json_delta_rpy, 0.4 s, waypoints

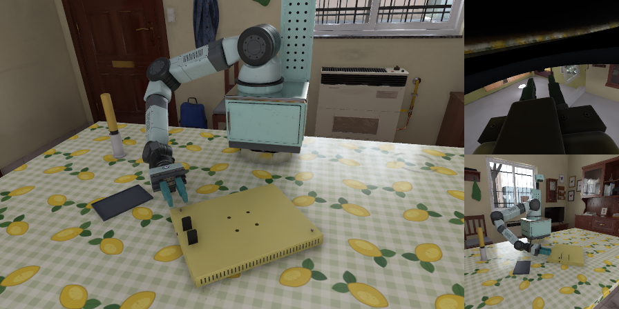R 426 -165 825, 77 63 -11, -64 77 0, 28. Camera 1001 154 1282, -85 -25 -46, -26 96 -4

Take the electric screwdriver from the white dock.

{"arm": {"position": {"x": -13.2, "y": -74.0, "z": 141.2}, "rotation": {"roll": -12.9, "pitch": 7.4, "yaw": -8.8}, "grip": 0.64}}
